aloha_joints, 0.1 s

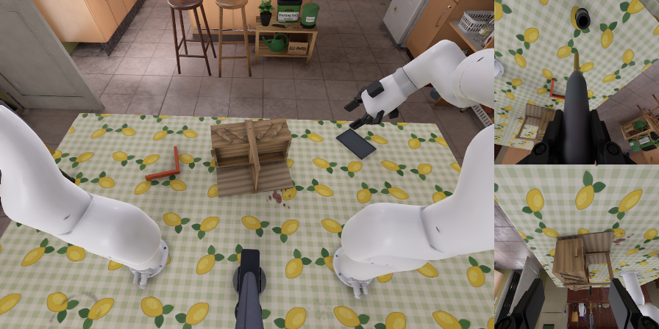R joints -5 -4 -12 122 33 77 61, 480 -326 254, 0 57 -82, -100 -1 0, 75. L joints 12 -2 -71 95 15 95 64, 339 668 370, 17 -28 -95, 85 53 0, 31. Camera -89 3 796, 55 2 -83, 4 -100 0
[0.213, -0.035, -1.235, 1.652, 0.265, 1.655, 1.118, 0.35, -0.080, -0.078, -0.208, 2.121, 0.584, 1.337, 1.073, 0.84]

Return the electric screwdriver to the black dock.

[0.157, -0.018, -1.263, 1.708, 0.304, 1.514, 1.332, 0.01, -0.080, -0.077, -0.208, 2.120, 0.585, 1.338, 1.072, 0.84]
